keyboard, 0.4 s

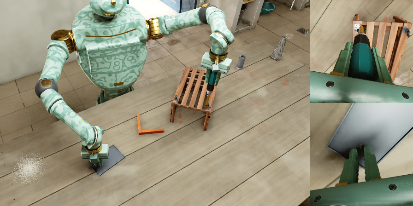R -250 1011 593, -1 100 0, 100 1 3, 11. L 251 706 817, 0 100 0, -88 0 48, 29. Base. Camera 1038, 0 72 70, 100 -1 0

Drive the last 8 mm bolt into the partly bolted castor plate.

L> d1 f3 x29
